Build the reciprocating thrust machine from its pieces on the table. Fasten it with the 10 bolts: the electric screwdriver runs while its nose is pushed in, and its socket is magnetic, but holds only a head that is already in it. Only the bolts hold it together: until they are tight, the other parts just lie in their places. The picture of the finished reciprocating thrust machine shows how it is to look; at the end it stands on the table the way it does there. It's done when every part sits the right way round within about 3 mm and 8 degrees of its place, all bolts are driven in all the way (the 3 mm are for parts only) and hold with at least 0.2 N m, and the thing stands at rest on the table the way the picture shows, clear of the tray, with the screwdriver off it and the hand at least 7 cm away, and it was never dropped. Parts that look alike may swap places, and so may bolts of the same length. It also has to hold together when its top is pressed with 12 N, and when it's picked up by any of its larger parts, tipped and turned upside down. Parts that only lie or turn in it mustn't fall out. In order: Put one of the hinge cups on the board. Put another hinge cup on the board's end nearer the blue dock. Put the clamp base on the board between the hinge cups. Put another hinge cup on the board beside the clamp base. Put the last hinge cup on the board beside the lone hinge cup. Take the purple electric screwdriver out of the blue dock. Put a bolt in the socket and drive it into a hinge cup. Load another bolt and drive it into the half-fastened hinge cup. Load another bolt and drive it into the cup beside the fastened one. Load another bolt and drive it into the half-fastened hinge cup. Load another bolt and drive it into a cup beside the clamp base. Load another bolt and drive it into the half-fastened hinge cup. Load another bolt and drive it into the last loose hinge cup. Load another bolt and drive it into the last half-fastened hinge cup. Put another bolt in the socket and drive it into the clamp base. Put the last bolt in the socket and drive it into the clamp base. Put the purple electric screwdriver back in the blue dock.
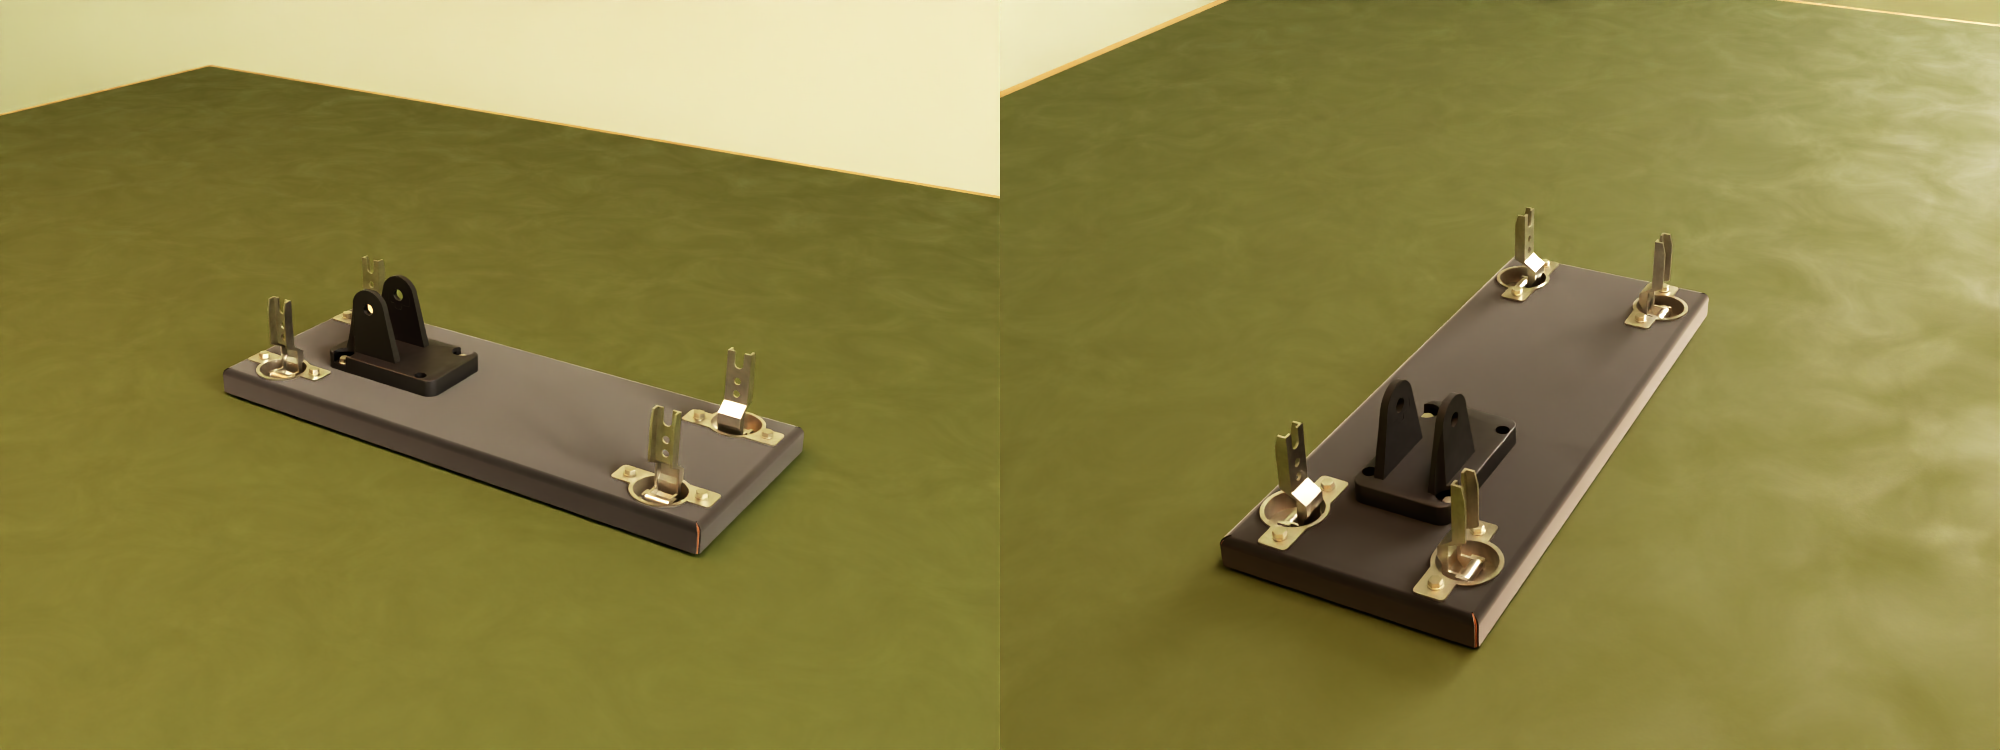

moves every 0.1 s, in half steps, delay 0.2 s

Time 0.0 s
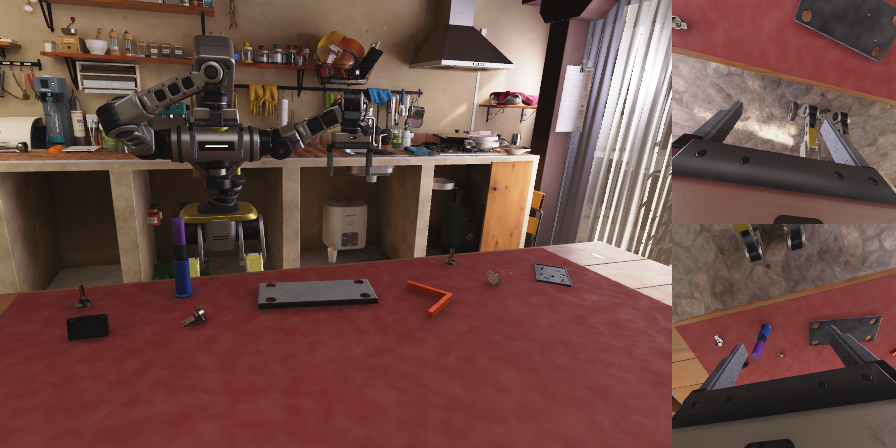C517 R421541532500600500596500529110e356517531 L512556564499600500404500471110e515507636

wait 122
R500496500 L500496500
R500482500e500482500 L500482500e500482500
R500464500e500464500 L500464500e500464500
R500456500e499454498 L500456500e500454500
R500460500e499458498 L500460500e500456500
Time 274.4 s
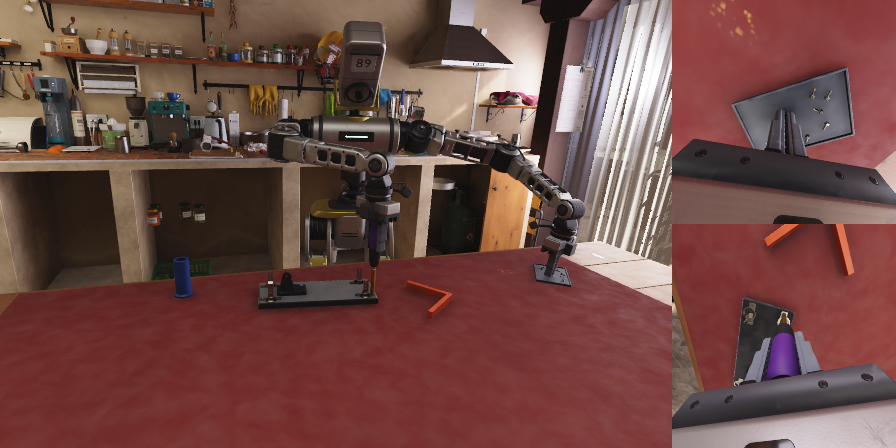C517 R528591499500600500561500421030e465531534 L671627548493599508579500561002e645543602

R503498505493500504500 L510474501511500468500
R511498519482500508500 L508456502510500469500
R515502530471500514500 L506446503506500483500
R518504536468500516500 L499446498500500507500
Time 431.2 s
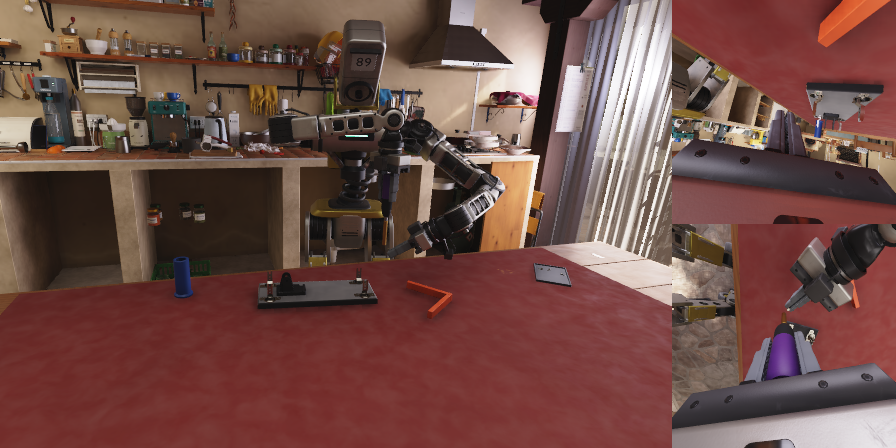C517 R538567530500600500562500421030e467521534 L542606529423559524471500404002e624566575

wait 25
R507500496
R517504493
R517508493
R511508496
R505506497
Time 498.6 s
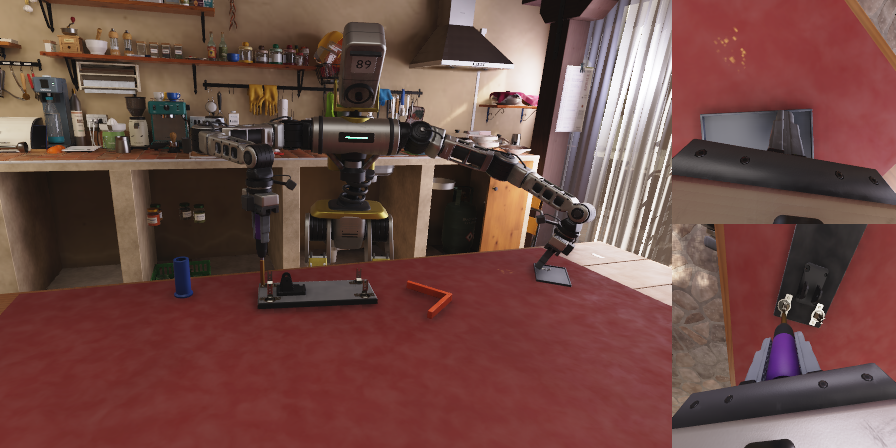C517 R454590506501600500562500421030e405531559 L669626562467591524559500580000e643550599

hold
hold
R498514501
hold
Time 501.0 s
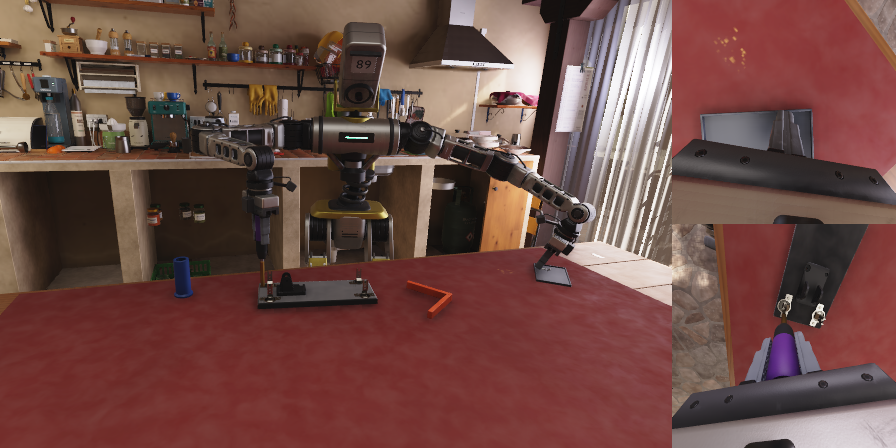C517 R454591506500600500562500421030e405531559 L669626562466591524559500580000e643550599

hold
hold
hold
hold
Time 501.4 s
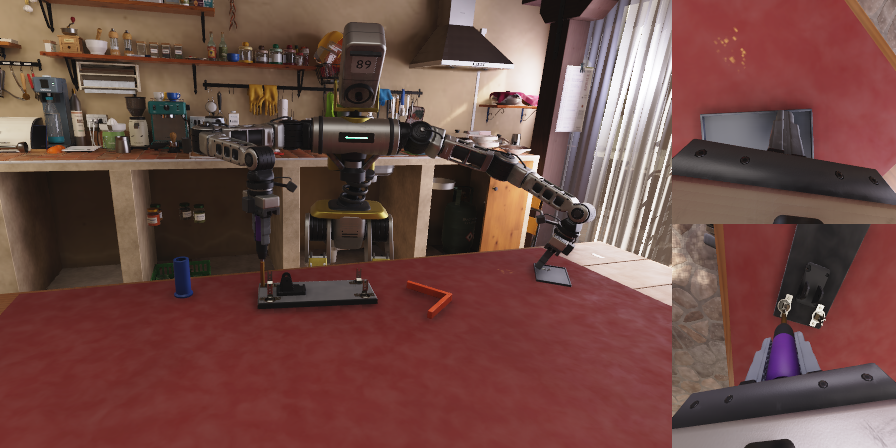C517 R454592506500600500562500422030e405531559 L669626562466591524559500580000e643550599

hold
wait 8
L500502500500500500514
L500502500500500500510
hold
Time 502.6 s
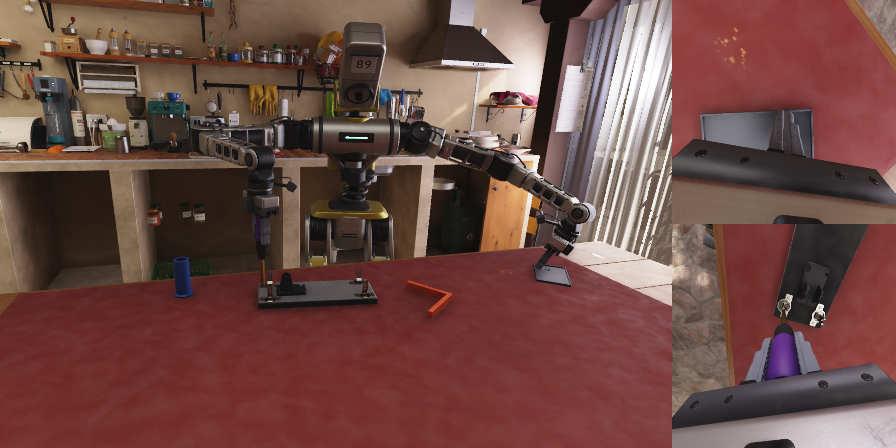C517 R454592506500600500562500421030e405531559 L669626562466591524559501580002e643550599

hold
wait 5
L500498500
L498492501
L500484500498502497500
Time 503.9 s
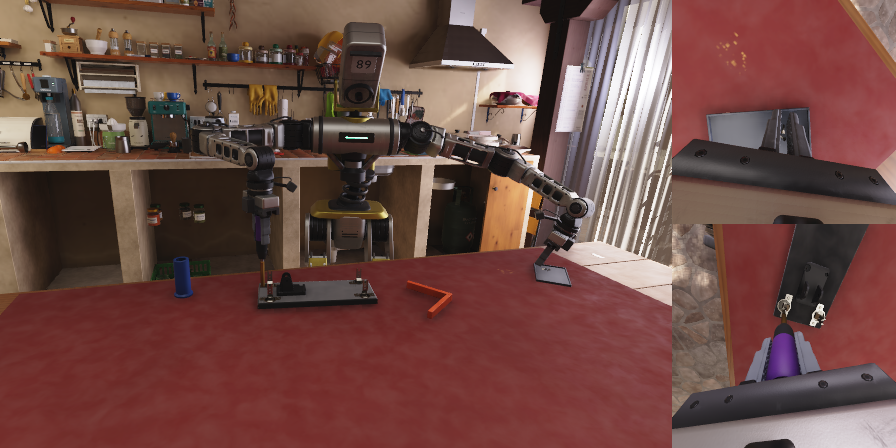C517 R454592506500600500562500421030e405531559 L669623562471593522562501578010e644547602

L505496488470526469500
L502498492481518479500
L501498495489510490500
hold
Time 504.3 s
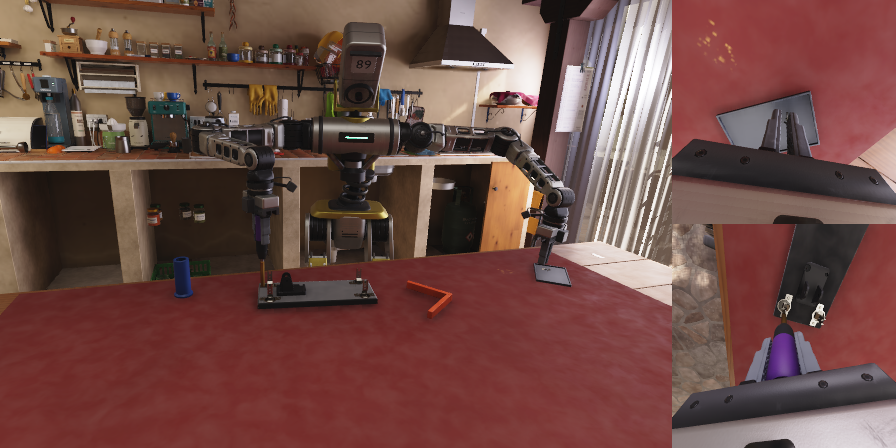C517 R454592506500600500562500421030e405531559 L671621559498600502578500562010e647529615

hold
hold
hold
hold
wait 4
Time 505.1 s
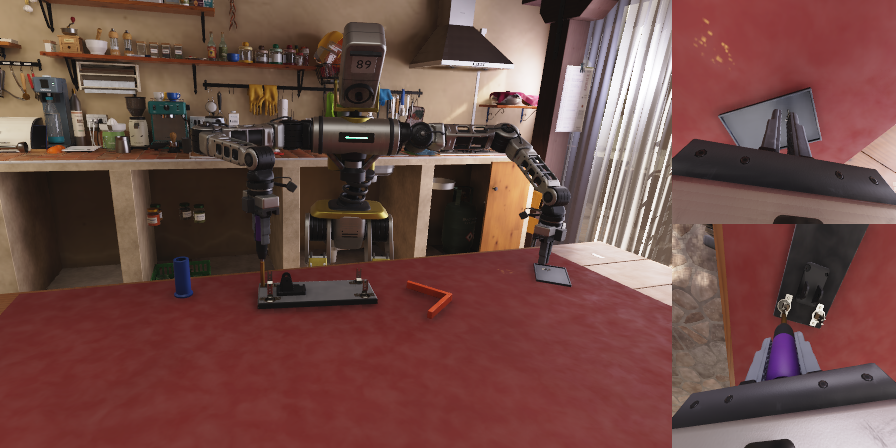C517 R454592506500600500562500421030e405531559 L671621559499600500579501561010e647528615

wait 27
L500504500503488501500
L500510504506472506503
L500512504508462509500
L501512506508460509496
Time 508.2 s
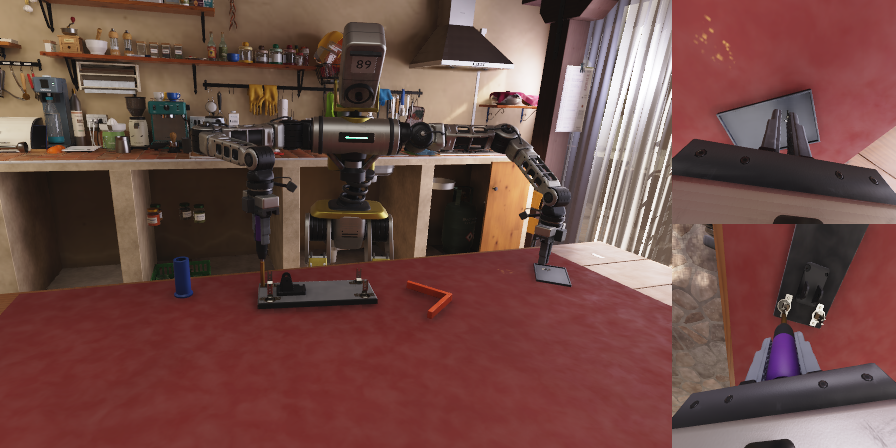C517 R454592506500600500562500421030e405531559 L671622560498600501575500566010e647528615

L500514504506466506500
L499514503505476504500
L500514500504488502500
L500514500
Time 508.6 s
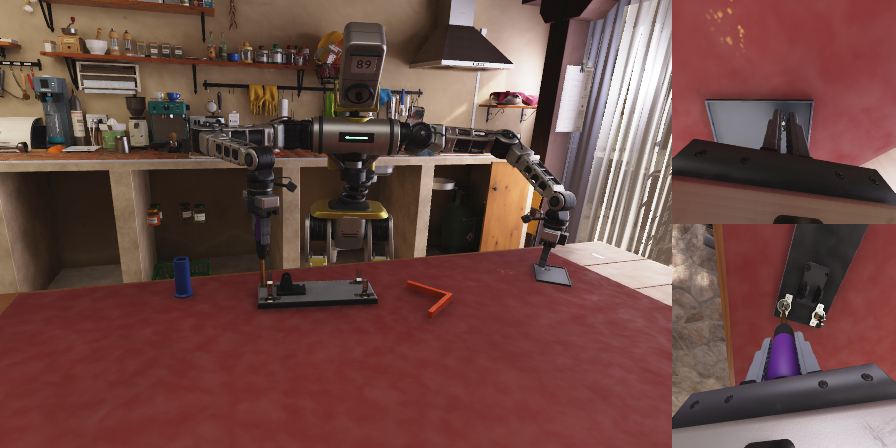C517 R454592506500600500562500421030e405531559 L671625561491600505555501584008e647533613

L500510500
L500504500
hold
hold
hold
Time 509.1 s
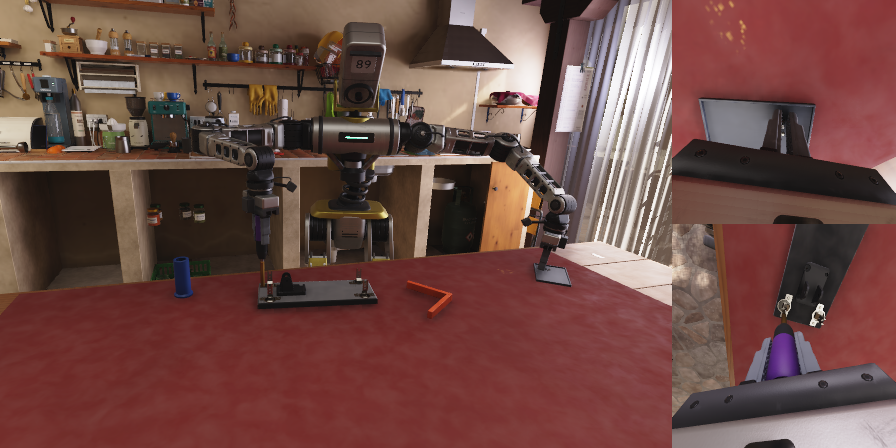C517 R454592506500600500562500421030e405531559 L671627561490599506552500586008e647535612

hold
L500504500500500500492
hold
hold
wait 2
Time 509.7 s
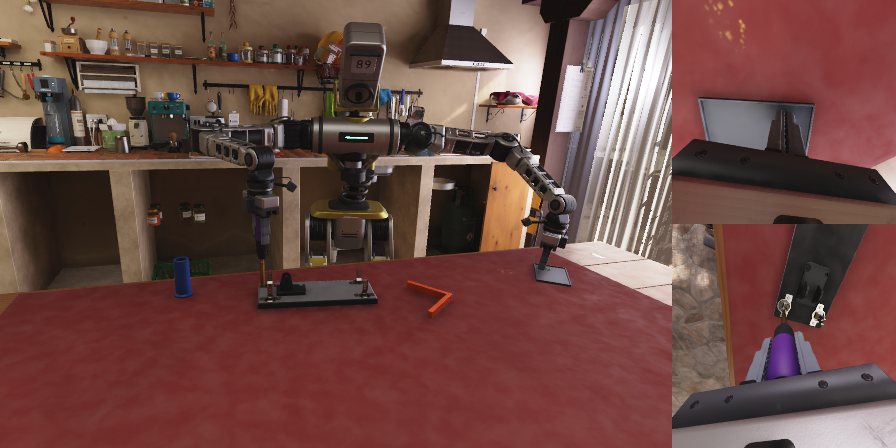C517 R454592506500600500562500421030e405531559 L671627561491599506552500586001e647535612

hold
hold
hold
hold
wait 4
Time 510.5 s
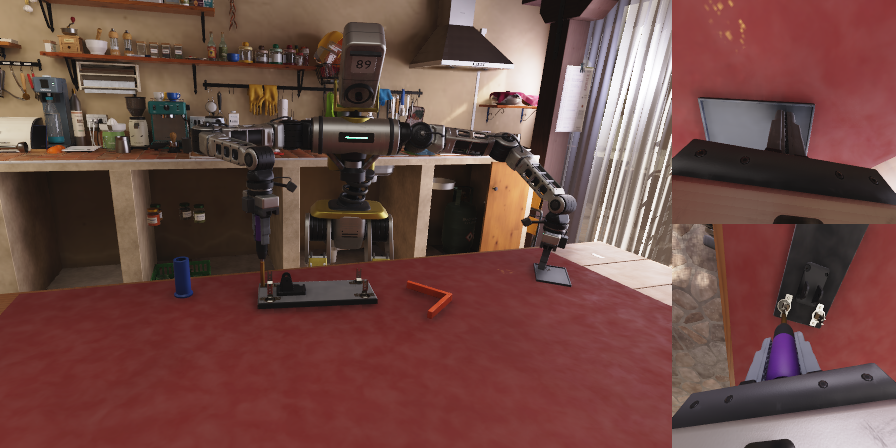C517 R454592506500600500562500421030e405531559 L671627561491599506552500586001e647535612

hold
hold
hold
hold
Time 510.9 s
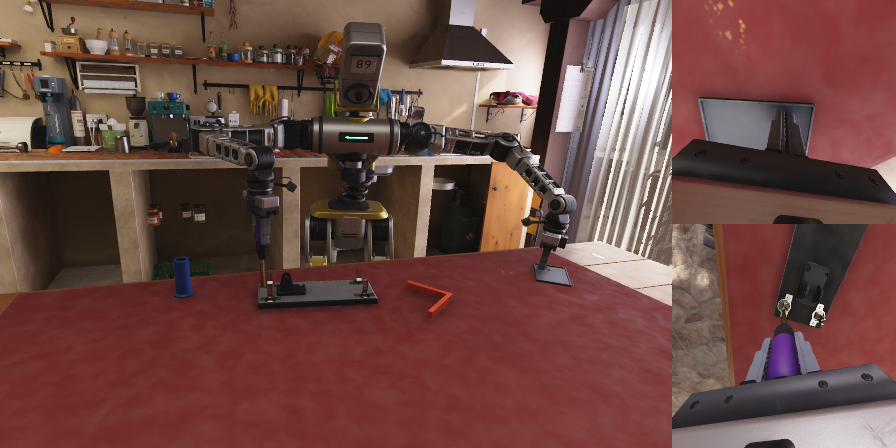C517 R454592506500600500562500421030e405531559 L671627561491599506552500586001e647535612

hold
hold
hold
hold
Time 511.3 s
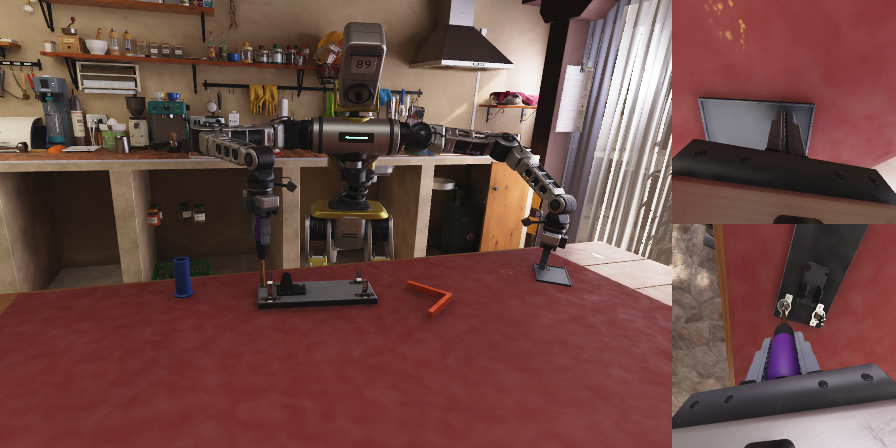C517 R454592506500600500562500421030e405531559 L671627561491599506552500586001e647535612

hold
hold
hold
hold
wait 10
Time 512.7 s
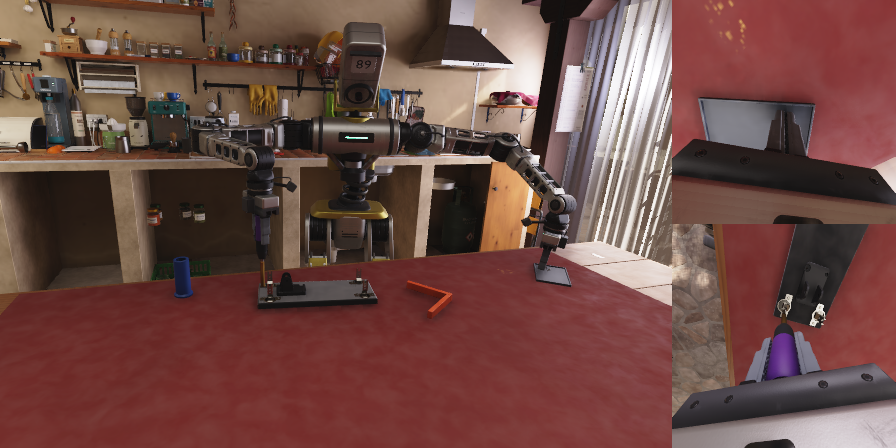C517 R454592506500600500562500421030e405531559 L671627561491599505552500586002e647535612

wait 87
L499504498500500500514
L499504498500500500508
hold
hold
hold
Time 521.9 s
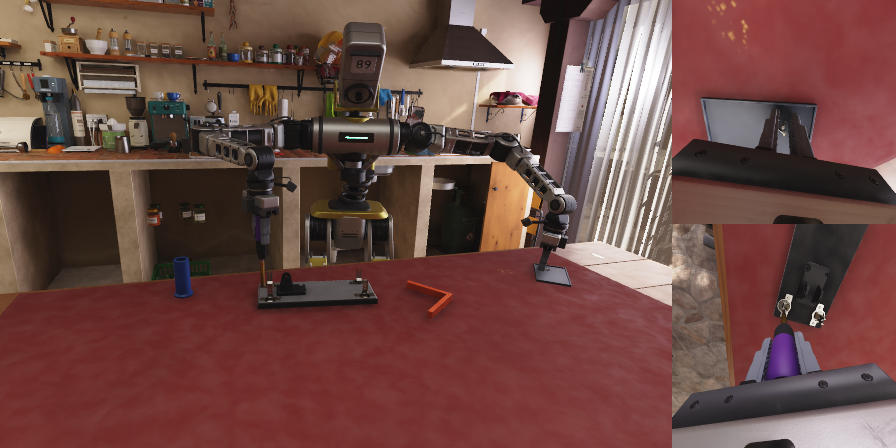C517 R454592506500600500562500421030e405531559 L671627561491599505551500586010e647535612

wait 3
L500500500
L500494500
L500486500
L500480500
L501478497500500500503
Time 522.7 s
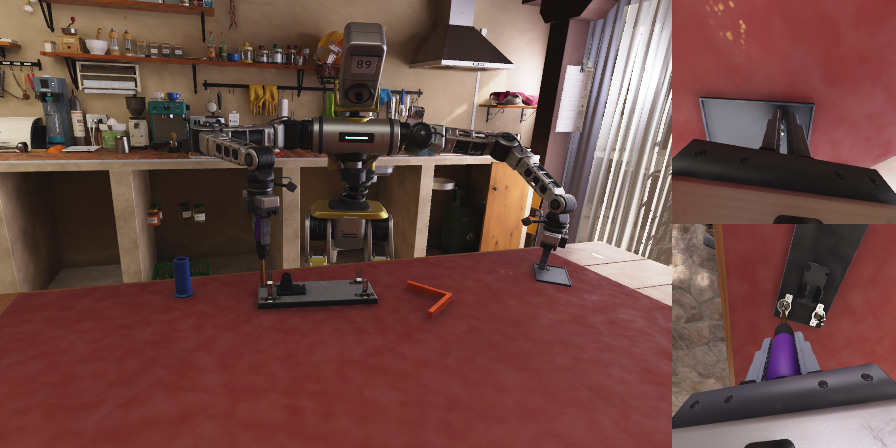C517 R454592506500600500562500421030e405531559 L672626561491599506552500586010e647535612

L501478497500500500503
L501484497
L499492498500500500496
L499498498
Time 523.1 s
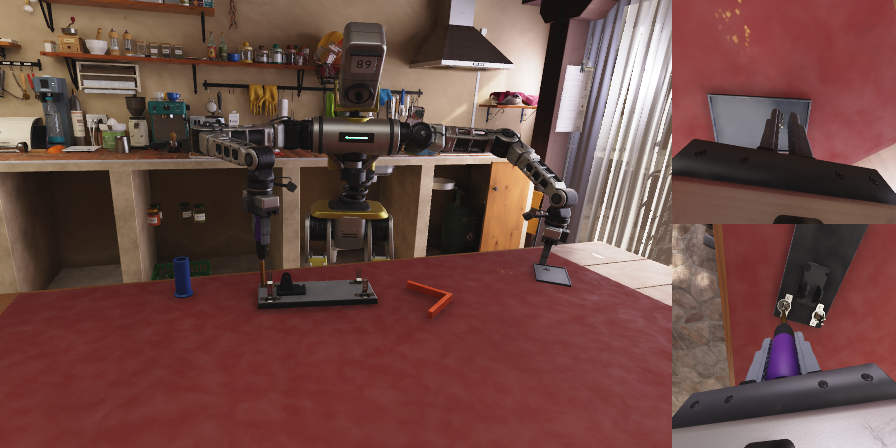C517 R454592506500600500562500421030e405531559 L672622561491599505552500586013e647532613

hold
hold
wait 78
L500506500
L498518501500502500500
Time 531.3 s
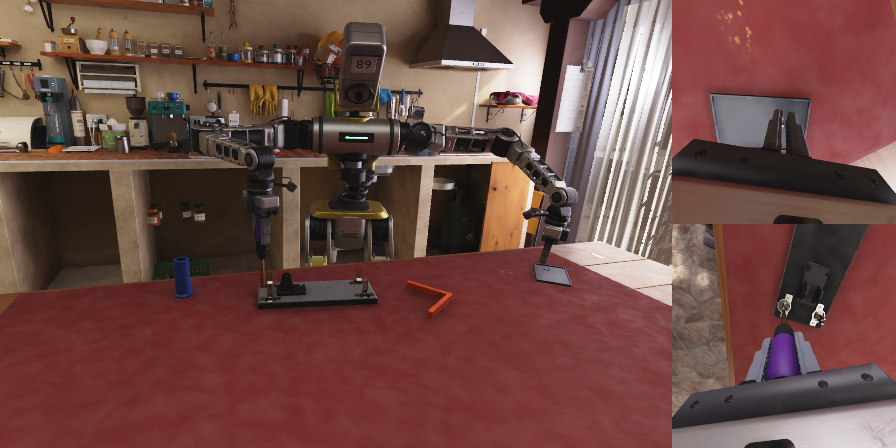C517 R454592506500600500562500421030e405531559 L672621561491599505552500586007e647531614

L498526501
L498522501
L500516500
L500514500
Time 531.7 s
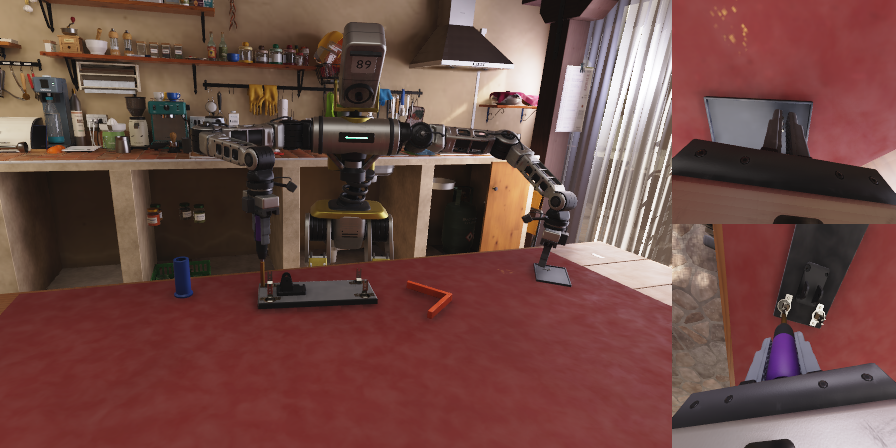C517 R454592506500600500562500421030e405531559 L671625561491599505552500585007e647534613

L499510498
L500504500
hold
hold
hold
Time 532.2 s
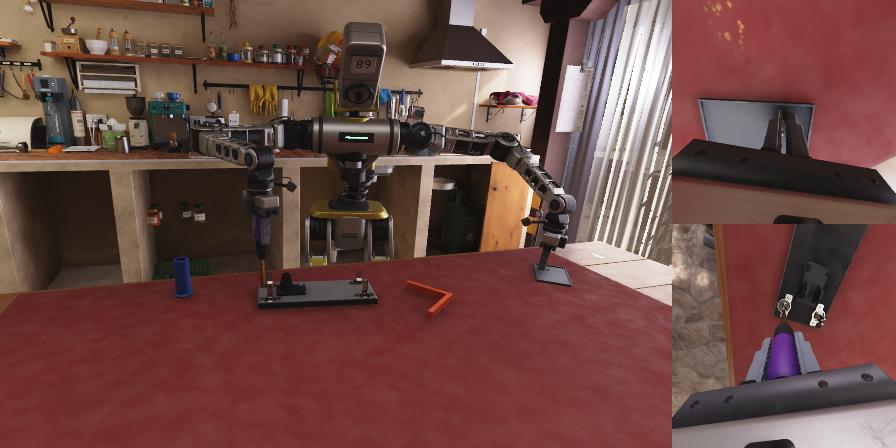C517 R454592506500600500562500421030e405531559 L671627561491599505552500585007e647535612

hold
hold
L500504500500500500493
hold
L499504498
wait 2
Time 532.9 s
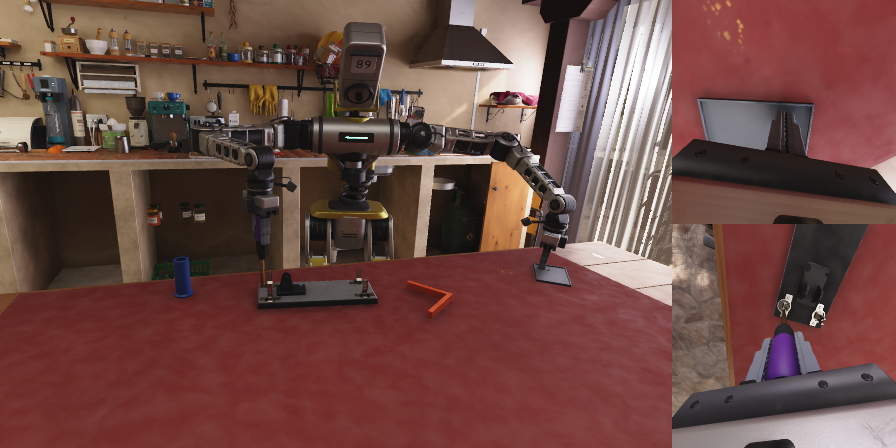C517 R454592506500600500562500421030e405531559 L672627561491599505552501585001e647535612

hold
hold
hold
hold
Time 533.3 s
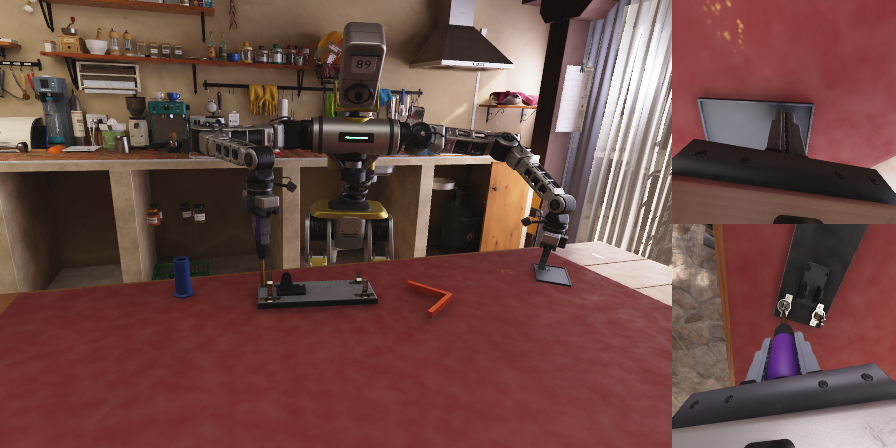C517 R454592506500600500562500421030e405531559 L672627561491599505552500585002e647535612

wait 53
R500510500 L499496498
R498502501 L497478499
R500498493505500501500 L497454499501498502500
R506500478520500507500 L493434500501496502500
R510504466529500511500 L474432492505482504500
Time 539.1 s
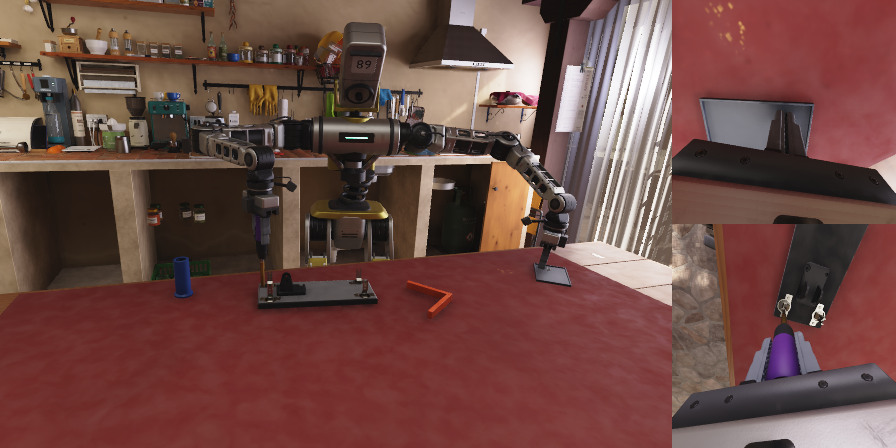C517 R454591506500600500562500421030e405531559 L671625561491599505552500585002e647533613

R512506461532500511500 L443448482512458512500
R512508461532500511500 L418470478516438516500
R512512461532500511500 L404488475520428518500
R511510471524498509500 L399496473524426518500
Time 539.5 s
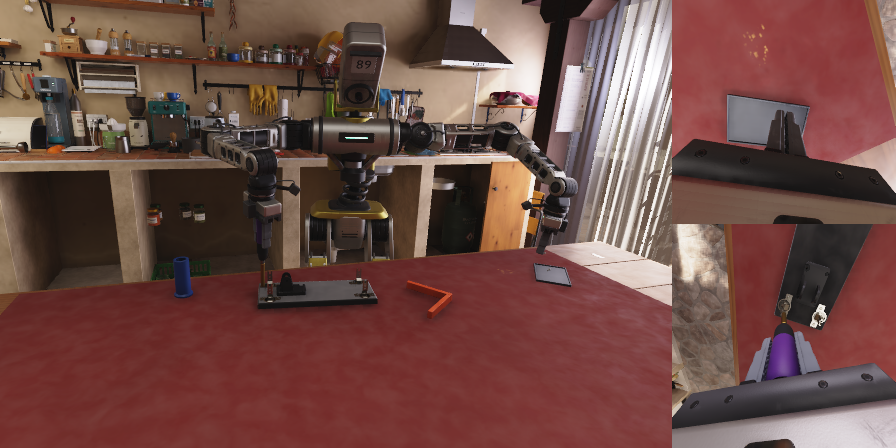C517 R456591500495598520561519423030e418531548 L665612559486599507538499593002e647526615

R505502485510498506500 L397500474530424520500
R501494495 L399498473533424518500
R500488496 L399498471537428516500
R502478496497500499500 L401498470540430514500
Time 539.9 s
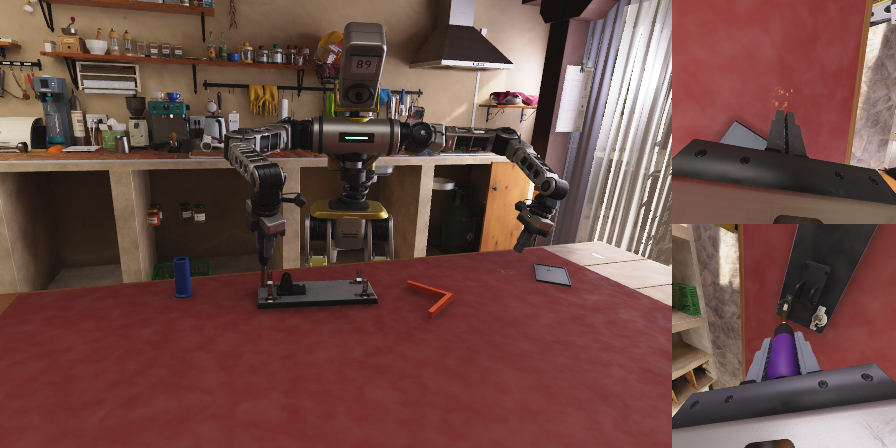C517 R458593494489592538560537429030e435533539 L643610554467594513485482597002e647532613

R502466496495500499500 L401496470545430513500
R504450500489502497500 L401494472547432512500e491538468
R510432506486504496500 L399496473550434510500
R525430515483514498500 L401496472553436511500
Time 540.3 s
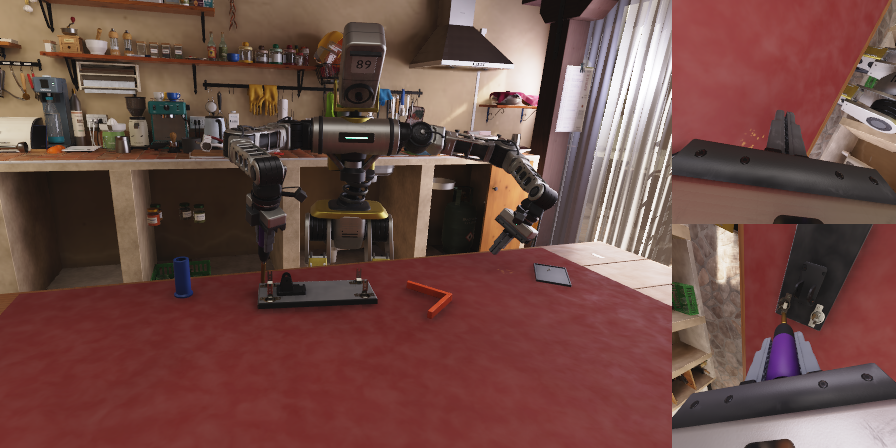C517 R458588493489593535560535428030e434531539 L622609547450585518443452567002e646542607

R552446530483530503500 L400496475557440511500
R573464541485544506500e490476506 L400494475559442510500
R584480544487550510500 L400494475562444508500
R588486544489552509500 L402492474564448507500
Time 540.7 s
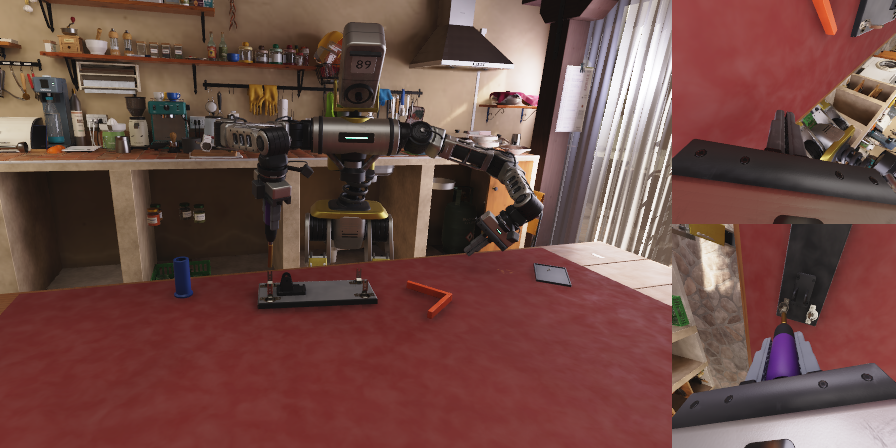C517 R464575497493597524551525417030e427525542 L600608542434572522428431511002e643551599

R592488546490554506500 L402492474567452507500
R593486545487554505500 L402492474569454506500
R593488545487554505500 L402494474570456505500
R592488546489554504500 L403494476572460504500
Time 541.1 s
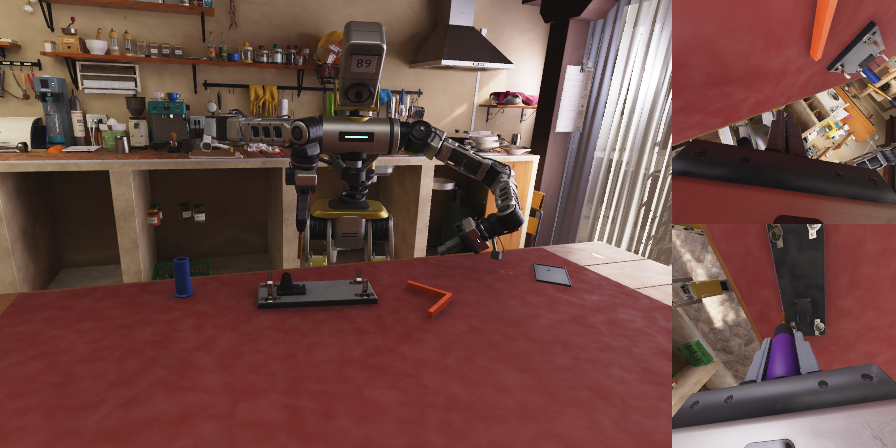C517 R483572506494598518514518403030e429522541 L578606536422556526439437452002e637560591

R590488547490554503500e547478486 L406494474574466503500e462528455
R590488547489554502500 L414496476567472503500
R592486546489556502500 L428502484550480503500
R592486546491556501500 L444506496532488502500
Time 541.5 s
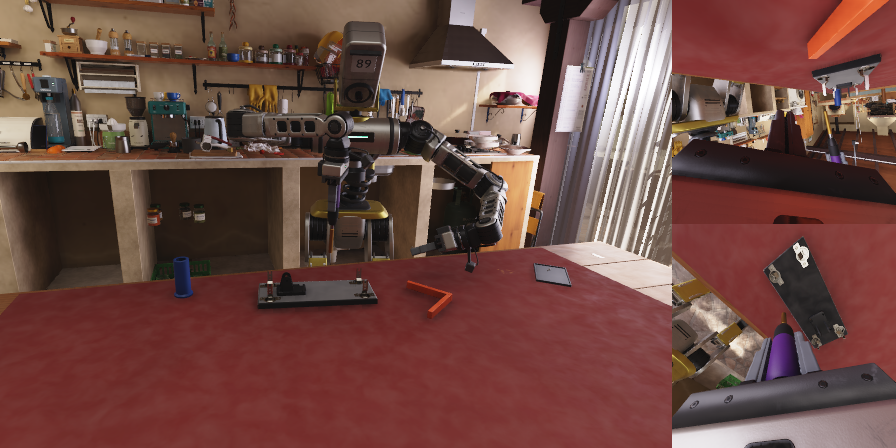C517 R503569516496599511474509404030e438518538 L556605531412539528461475412002e628567582

R591488544490554499500 L460508503514494501500
R584490541492550498500 L473506504504496500500
R575494533495542499500 L486504504
R560498520495530499500
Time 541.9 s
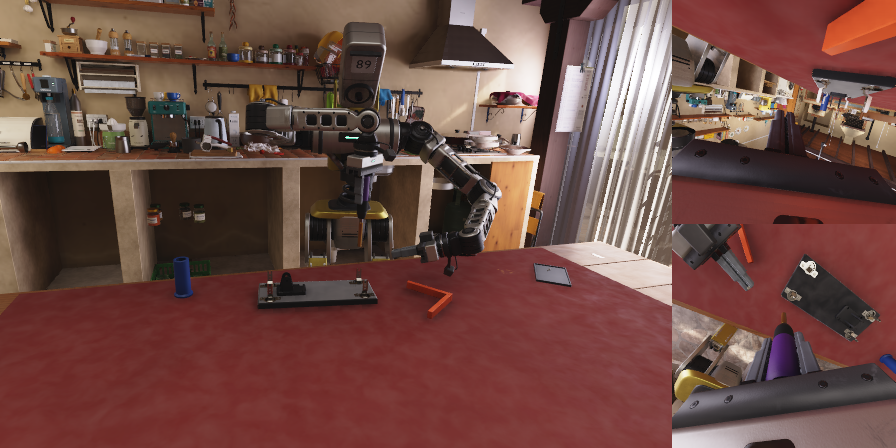C517 R523567526499600504437502422030e453513536 L543606529409530528470499405002e622571577

R544504504
R529506497499504498500
hold
hold
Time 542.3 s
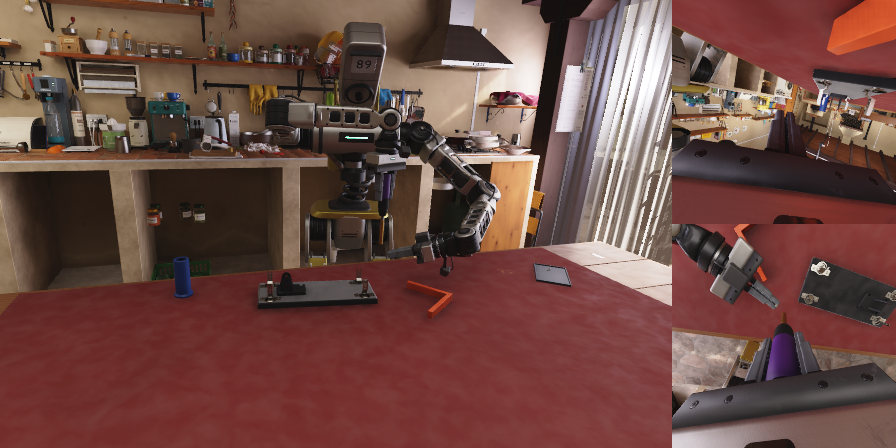C517 R537566531500600500422500438030e465511536 L542606529409530527471500404002e622572577

hold
hold
hold
hold
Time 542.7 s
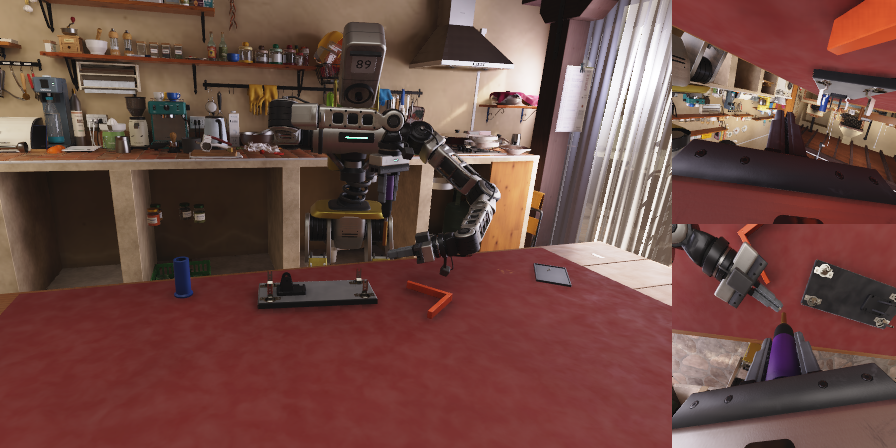C517 R538567530500600500421500438030e466512536 L542606529409530527471500404002e622572577

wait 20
R500498500500486500500
R500498500500464500500
R500498500500442500500
R500498500500428500500
R500498500500422500500
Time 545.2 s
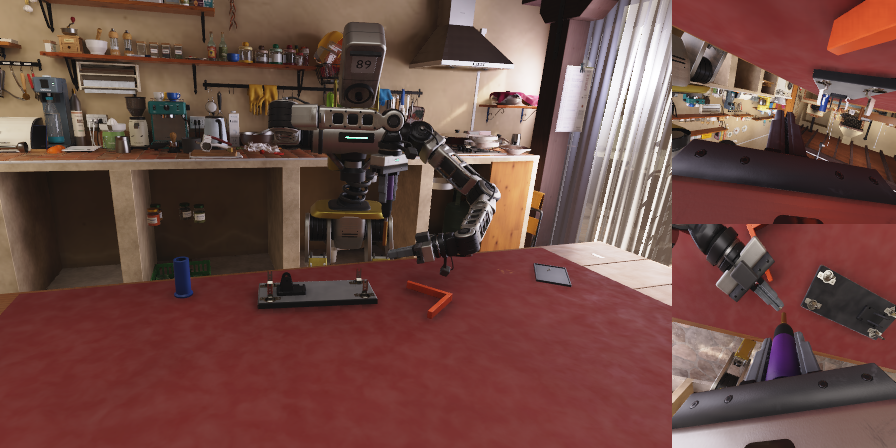C517 R538567530500600500434500425030e466512536 L542606529409530527471500404002e622572577

R500498500500420500500
R500498500500420500500
R501498502500422500500
R501498502500422500500
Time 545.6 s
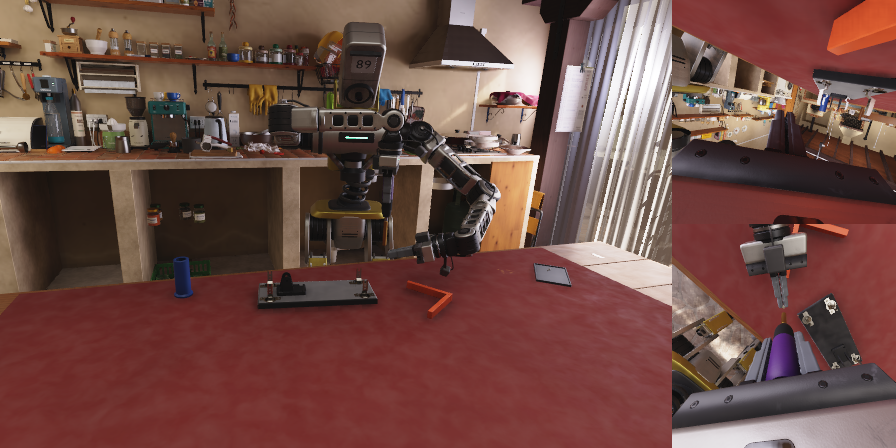C517 R538567530500600500487500401030e466514535 L542606529409530527471500404002e622572577

R500498500500420500500
R500498500500430500500
R500498500500446500500
R500498500500468500500
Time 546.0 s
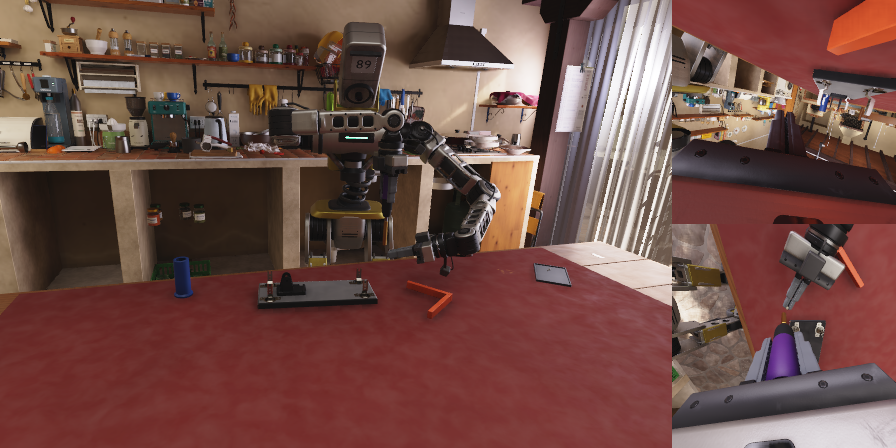C517 R538567531500600500544500410030e466516535 L542606529409530527471500404002e622572577

R500498500500488500500
hold
hold
hold
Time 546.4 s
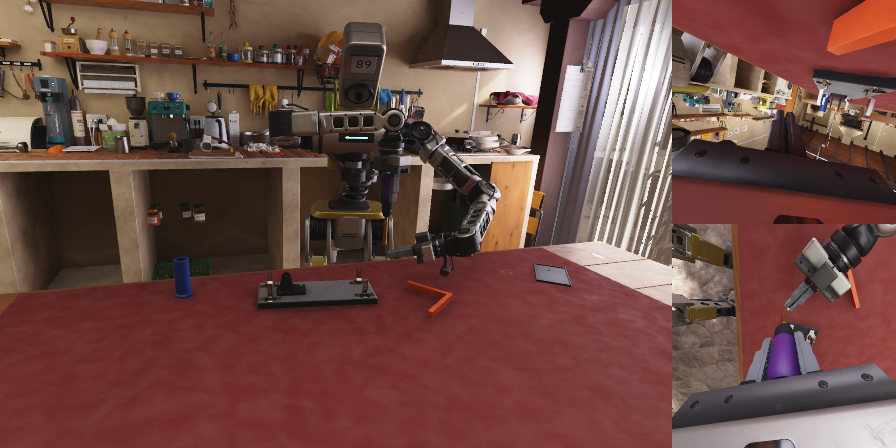C517 R538567531500600500561500421030e466517535 L542606529409530527471500404002e622572577

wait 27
R505502497
R515506494
R519508493
R516508495
R509508499
